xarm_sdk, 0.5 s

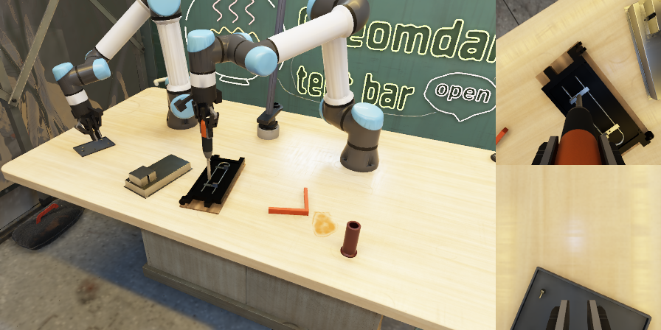R 424 -600 72, -8 22 -97, 100 1 -8, 16. L 496 -13 260, 2 0 -100, -50 -87 -1, 35. Camera 1407 564 811, -76 -36 -54, -43 90 0
right.set_servo_cartesian([424.2, -600.4, 72.1, -175.5, -12.9, 89.6])
right.set_gripper_position(159)
left.set_servo_cartesian([496.0, -13.1, 259.6, -179.4, -0.7, -30.0])
left.set_gripper_position(345)

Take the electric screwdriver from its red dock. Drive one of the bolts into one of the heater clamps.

right.set_servo_cartesian([447.7, -673.7, 54.4, -179.8, -0.1, 86.2])
left.set_servo_cartesian([495.7, -13.4, 260.8, -179.3, -0.6, -30.0])
left.set_gripper_position(249)
